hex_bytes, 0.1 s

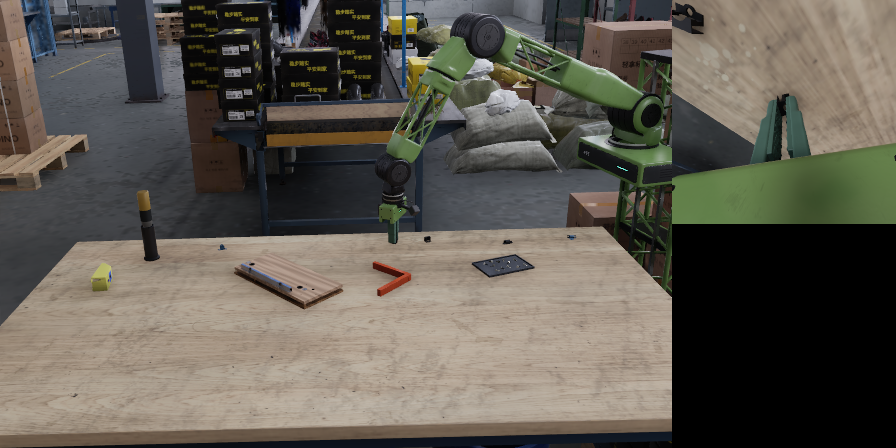R 152 844 1972, 0 100 1, -45 1 -89, 8. Base. Camera 845, -1 37 93, 100 3 0

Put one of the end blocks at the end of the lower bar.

7C7831793801801847F1B800800800
